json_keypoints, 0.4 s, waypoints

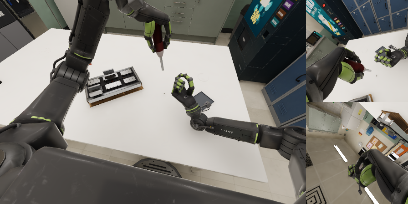R 475 -37 226, 29 16 94, 54 79 -30, 0, tips 18 40 106, 20 53 107, 6 45 63, -10 43 56, -22 41 51. L 492 74 321, 4 -14 -99, -64 75 -13, 27, tips 16 -22 124, 24 -64 126, 6 -65 125, -10 -43 57, -22 -42 51. Base. Head 12 56. Camera 93 15 553, 55 12 -83, 21 -98 0
{"right": {"points": [439.4, -55.9, 112.7, 469.2, -44.4, 228.8, 480.0, -28.7, 222.7], "thumb": [18.3, 40.2, 105.6], "index": [20.0, 53.0, 106.7], "middle": [6.4, 45.1, 63.1], "ring": [-9.8, 43.1, 56.4], "little": [-21.7, 41.5, 51.1]}, "left": {"points": [487.6, 90.6, 439.4, 477.1, 91.3, 317.6, 507.2, 56.1, 323.8], "thumb": [16.0, -22.5, 124.1], "index": [24.4, -63.8, 125.6], "middle": [6.3, -64.7, 125.0], "ring": [-10.3, -42.7, 56.7], "little": [-21.8, -41.6, 50.9]}, "base": [0.0, 0.0, 0.000], "head": [0.207, 0.971]}

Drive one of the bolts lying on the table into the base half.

{"right": {"points": [460.8, -70.6, 110.6, 466.5, -35.2, 225.6, 478.9, -20.9, 218.8], "thumb": [18.4, 43.8, 103.6], "index": [20.0, 49.4, 104.8], "middle": [6.5, 45.1, 63.1], "ring": [-9.9, 43.3, 56.2], "little": [-21.2, 40.8, 51.7]}, "left": {"points": [475.7, 66.9, 448.7, 470.4, 57.9, 328.1, 490.9, 33.9, 333.2], "thumb": [17.0, -36.5, 121.1], "index": [21.9, -54.0, 122.6], "middle": [6.2, -58.7, 122.7], "ring": [-10.2, -42.9, 55.2], "little": [-21.2, -41.1, 51.4]}, "base": [0.0, -0.1, 0.000]}
